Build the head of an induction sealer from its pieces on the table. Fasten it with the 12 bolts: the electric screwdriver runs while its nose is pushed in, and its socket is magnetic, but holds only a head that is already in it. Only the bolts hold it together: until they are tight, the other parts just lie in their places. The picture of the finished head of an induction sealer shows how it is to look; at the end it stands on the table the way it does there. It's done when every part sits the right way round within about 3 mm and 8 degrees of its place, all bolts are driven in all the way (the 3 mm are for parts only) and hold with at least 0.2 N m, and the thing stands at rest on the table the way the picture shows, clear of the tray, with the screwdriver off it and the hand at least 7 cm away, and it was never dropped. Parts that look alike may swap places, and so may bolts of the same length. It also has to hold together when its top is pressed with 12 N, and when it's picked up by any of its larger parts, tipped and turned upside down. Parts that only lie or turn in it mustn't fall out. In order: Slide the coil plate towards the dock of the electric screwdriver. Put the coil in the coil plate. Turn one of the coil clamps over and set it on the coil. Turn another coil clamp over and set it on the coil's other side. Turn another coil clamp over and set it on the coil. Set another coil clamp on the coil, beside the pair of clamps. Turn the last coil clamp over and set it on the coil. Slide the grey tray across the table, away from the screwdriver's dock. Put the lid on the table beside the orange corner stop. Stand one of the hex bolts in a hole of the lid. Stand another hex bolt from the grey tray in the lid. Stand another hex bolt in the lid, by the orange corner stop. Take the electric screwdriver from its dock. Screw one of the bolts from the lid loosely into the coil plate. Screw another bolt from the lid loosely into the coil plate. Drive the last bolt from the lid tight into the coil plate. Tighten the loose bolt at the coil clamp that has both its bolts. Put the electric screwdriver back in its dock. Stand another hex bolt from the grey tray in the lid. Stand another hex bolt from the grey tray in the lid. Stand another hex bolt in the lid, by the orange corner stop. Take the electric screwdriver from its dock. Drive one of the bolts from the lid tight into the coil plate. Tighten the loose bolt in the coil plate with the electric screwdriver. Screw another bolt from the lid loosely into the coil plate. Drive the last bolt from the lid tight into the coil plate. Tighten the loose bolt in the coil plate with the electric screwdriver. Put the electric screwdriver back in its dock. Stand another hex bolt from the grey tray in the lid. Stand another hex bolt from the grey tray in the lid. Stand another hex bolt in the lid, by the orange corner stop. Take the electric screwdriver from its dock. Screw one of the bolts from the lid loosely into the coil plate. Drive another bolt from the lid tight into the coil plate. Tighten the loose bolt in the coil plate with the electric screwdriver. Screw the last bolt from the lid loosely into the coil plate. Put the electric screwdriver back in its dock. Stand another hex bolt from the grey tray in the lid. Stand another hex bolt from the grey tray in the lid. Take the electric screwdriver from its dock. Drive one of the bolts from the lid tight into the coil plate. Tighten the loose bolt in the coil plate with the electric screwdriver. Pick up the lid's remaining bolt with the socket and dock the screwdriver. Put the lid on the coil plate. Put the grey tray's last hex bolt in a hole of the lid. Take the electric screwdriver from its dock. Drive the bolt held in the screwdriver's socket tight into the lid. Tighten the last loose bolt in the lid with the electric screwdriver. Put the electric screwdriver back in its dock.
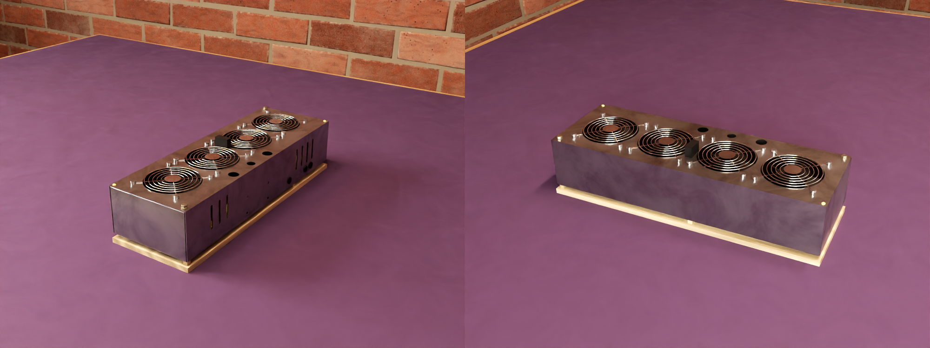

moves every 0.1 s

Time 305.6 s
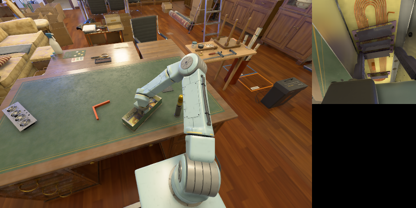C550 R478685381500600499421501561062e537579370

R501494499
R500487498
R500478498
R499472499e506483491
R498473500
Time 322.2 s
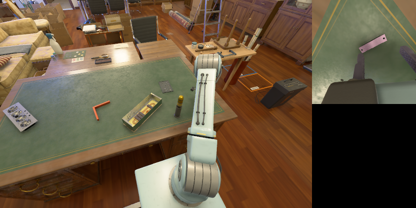C550 R590682415527596492472499404072e551575366

R502507508494476477500
R500505505497481482500
R499504503499488488500
R501502501499494493500
hold
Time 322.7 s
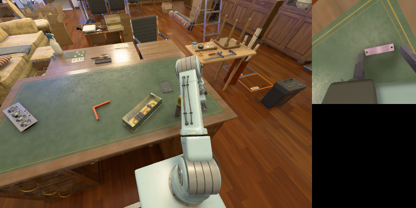C550 R590683417550586497496499400072e533581370

hold
hold
R500501500
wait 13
R500503501498499500500
R501509503494499501500
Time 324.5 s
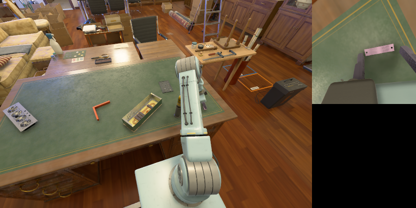C550 R590684417550586496497498400072e533582371

R502512503492499501500
R502511502495499500500
R500508501
R500505500
R500503499
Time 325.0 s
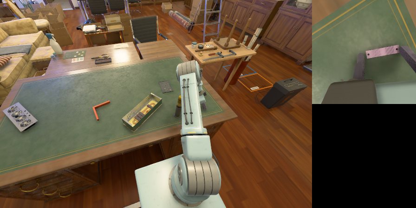C550 R591689418550586491498490400072e535588373

R500501497
R499500497
R500500497501500500500
R500500497502500500500
R500501498503500500500
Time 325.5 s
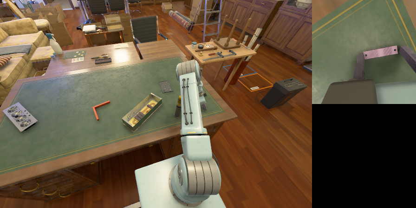C550 R591689417550586492498492400072e534587373

R499502498504500500500
R499503499504500500500
R500503499504500500500
R500502499
R500500499501500500500
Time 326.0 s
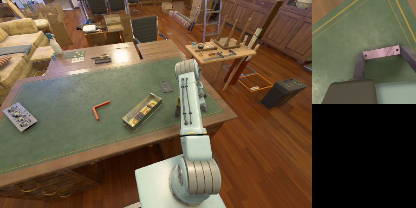C550 R591690416550586498498499400072e533586372

hold
hold
R500500500500500500490
hold
hold
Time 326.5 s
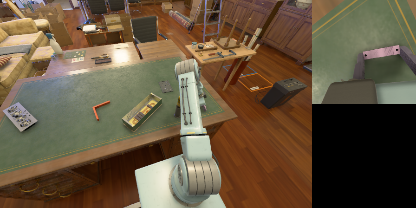C550 R591690416550586498498499400069e533586372

hold
hold
hold
R501500500500500500490
hold
hold
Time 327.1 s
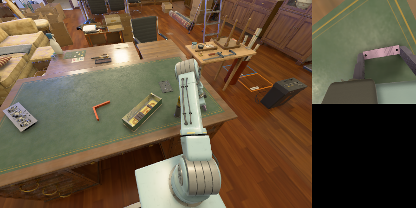C550 R591690416550586498498499400069e533586372

hold
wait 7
R500500500500501502500
R500498500501503508500
R501497500501505515500
R503497499501507520500
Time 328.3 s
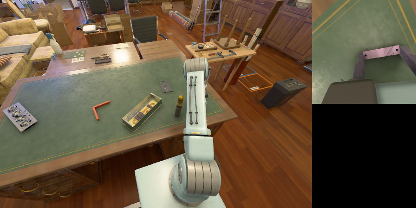C550 R591690416536593496492499400069e542582371

R504498500502508523500
R504499500504509527500
R504500500506510529500
R504499499507510531500
R503499499508510532500e569514469
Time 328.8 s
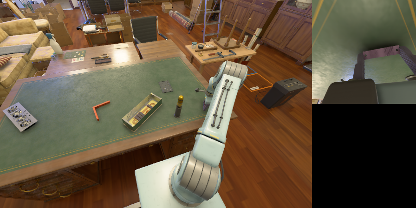C550 R593689416485599503475499403069e576581361

R504499499510511531500
R504499499511511530500
R503500498511510530500
R504500498512510527500
R503501498512509524500
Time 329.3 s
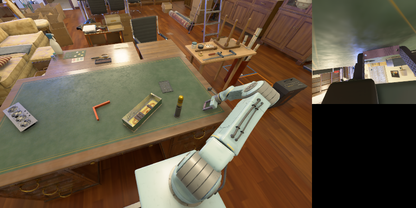C550 R594689415441576528457499410069e605594344

R501502498511508521500
R501504499509507518500
R500503499507505513514
R500502499504502506500
hold
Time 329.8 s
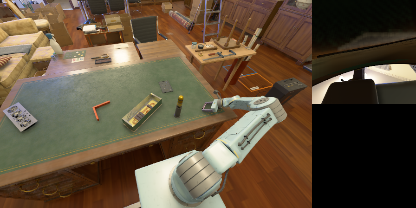C550 R595690415428556542449499414072e616607334

hold
hold
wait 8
R501498500499500499500
R502496499498500496500
R501494500493500489500e490474508
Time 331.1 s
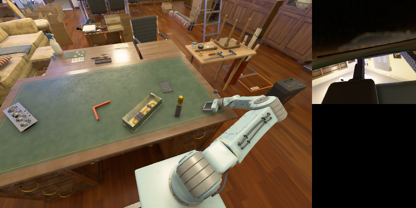C550 R595689414430558541449499414072e616605334

R499494501487500479500
R497493502483500472500
R498493501481500469500
R499493502480500467500e436460538
R498495502480500467488e437475535
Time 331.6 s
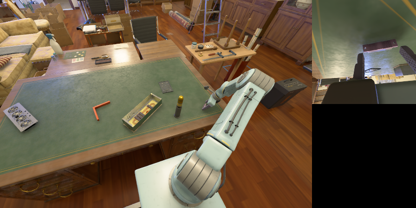C550 R595686415469594517449499414072e592581350

R497498501480501468500e440487533
R497499501481501469500e439497533
R496502500481500469500
R494502500481500468500
R493500501482500470500e436526527
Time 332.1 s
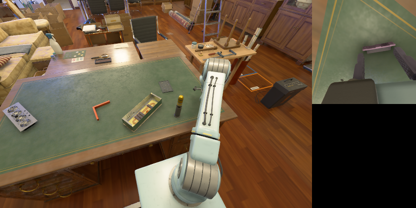C550 R593685415520597486448499414060e557581368

R495499501486500476500
R498499501490501483500
hold
hold
hold
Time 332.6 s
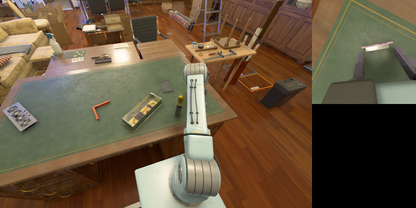C550 R591684415549582470448500415060e543590373

hold
hold
hold
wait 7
R500502499
R501507498
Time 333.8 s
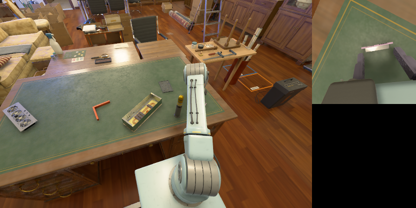C550 R591685415549582470448500415060e543590373

R501510497
R502510497
R502508497
R502506497499499500500
R501504498499499500494
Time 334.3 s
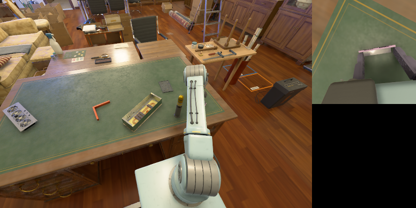C550 R592690413549581469448499414059e544593374

R500501499500500500500
hold
hold
R500500499500500500490
hold
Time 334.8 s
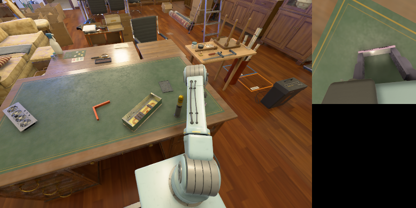C550 R592690413549582469448499414052e544593374

hold
hold
hold
R500500501500500500490
hold
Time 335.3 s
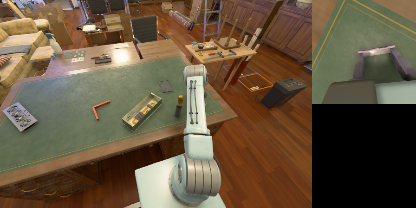C550 R592690413549582469448499414051e544593374

hold
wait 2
R500499500501500501500
R500498500504500505500
R500497500507500511500
R501496499510500517500
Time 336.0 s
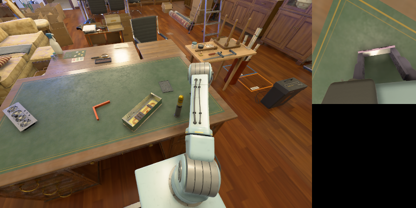C550 R592689413542587474448500414051e548588372

R500496499512500521500
R500497500514500524500
R500498500516500527500
R501498500518500529500e566489467
R501497500518500529500e562498466
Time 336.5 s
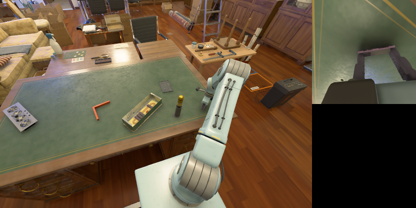C550 R592688413493600503448499415051e576578359

R500499501518500529500e560509466
R501500500518500529500
R501499500518500529500
R502499500517499528500
R502500500516499526500
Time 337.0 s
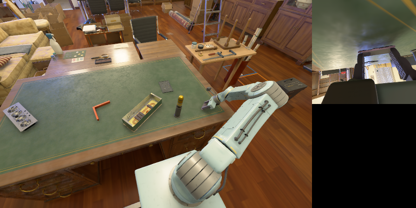C550 R592688413445578531449499414051e608591339

R501502499515500523500
R501503498512501520500
R501504499510500516514
R501503500506500509507
hold
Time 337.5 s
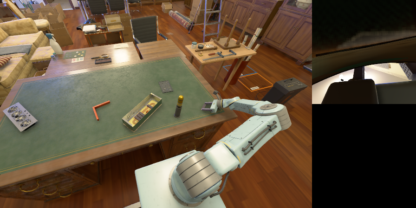C550 R593689413427553543449499414059e620610328

hold
hold
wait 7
R500498500
R501495501499500499500
R502493501498500497500
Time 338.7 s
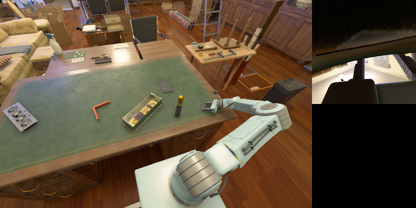C550 R593688413427554543449499414058e620609328

R502492500495500492500
R501492500491500485500
R498495500486500478500
R497497501483500474500
R499497502482500471500
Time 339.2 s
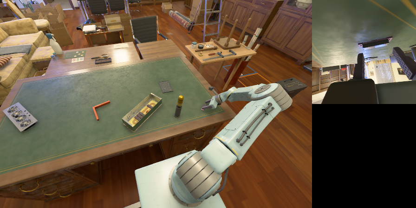C550 R593685413449581529449498414058e607589339

R500496501482500471500
R500495501483500472500
R501494501485500474500
R501495500488500480500
R500496500491500486500e467497516
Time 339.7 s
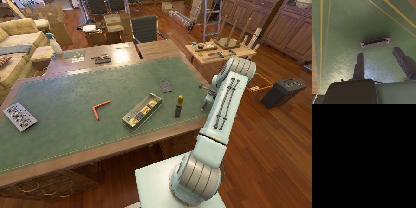C550 R594682413493600504448499414058e576574357

R501499500495500492500
hold
R500500500
hold
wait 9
R500504500
